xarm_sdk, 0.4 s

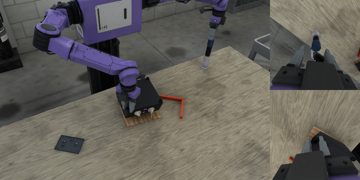R 534 -130 127, 0 0 -100, -86 -51 0, 27. L 341 510 227, 0 -1 -100, 52 -86 1, 62. Base. Camera 1193 -460 919, -64 35 -68, 48 88 1
right.set_servo_cartesian([533.6, -129.5, 126.7, 179.8, 0.1, -59.0])
right.set_gripper_position(242)
left.set_servo_cartesian([341.4, 510.0, 227.4, 179.7, 0.2, 31.1])
left.set_gripper_position(560)
base.move(0.0, 0.0, 0.0)

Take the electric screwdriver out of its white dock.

right.set_servo_cartesian([535.7, -132.3, 151.7, 179.8, 0.1, -59.0])
left.set_servo_cartesian([341.5, 510.1, 227.3, 179.7, 0.2, 31.1])
